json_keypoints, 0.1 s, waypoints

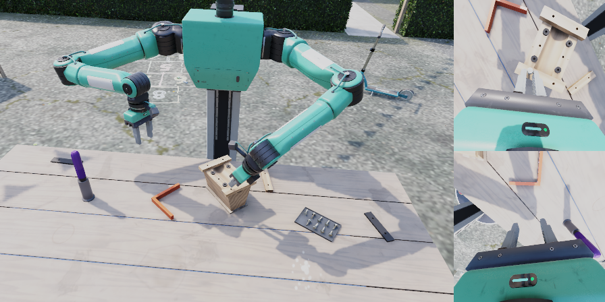R 478 -253 1012, 0 1 -100, 87 -50 0, 46. L 585 90 921, -31 -41 -86, -81 59 0, 14. Base. Camera 1412 95 1659, -81 -4 -59, -7 100 4
{"right": {"points": [478.2, -254.2, 1131.6, 449.7, -236.4, 1011.7, 507.3, -269.6, 1011.4]}, "left": {"points": [621.4, 139.3, 1023.7, 571.0, 99.5, 920.9, 598.1, 79.8, 920.8]}, "base": [0.0, 0.0, 0.000]}

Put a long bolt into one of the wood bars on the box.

{"right": {"points": [478.3, -253.8, 1131.6, 449.8, -236.1, 1011.7, 507.3, -269.3, 1011.5]}, "left": {"points": [621.3, 139.1, 1021.1, 576.6, 95.6, 918.1, 592.6, 83.8, 918.1]}, "base": [-0.1, 0.2, 0.000]}
